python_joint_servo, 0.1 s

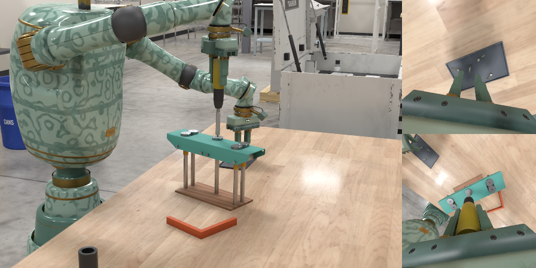R joints 114 13 -91 75 145 -119 49, 525 -42 348, 0 0 -100, 82 -58 0, 34. L joints 51 43 -50 88 94 -112 32, 505 306 48, 0 0 -100, -60 -80 0, 26. Torso joints 311. Base. Camera 1033 -1606 635, -32 91 -26, 94 34 1
right.servo_j([1.992, 0.224, -1.584, 1.308, 2.529, -2.085, 0.847])
right.gripper.move(0.034)
left.servo_j([0.882, 0.753, -0.871, 1.536, 1.637, -1.950, 0.555])
left.gripper.move(0.026)
torso.move(0.311)
base.move(0.000, 0.000, 0.000)

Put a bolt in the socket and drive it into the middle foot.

right.servo_j([1.979, 0.225, -1.587, 1.312, 2.509, -2.071, 0.849])
right.gripper.move(0.024)
left.servo_j([0.883, 0.751, -0.871, 1.532, 1.637, -1.950, 0.553])
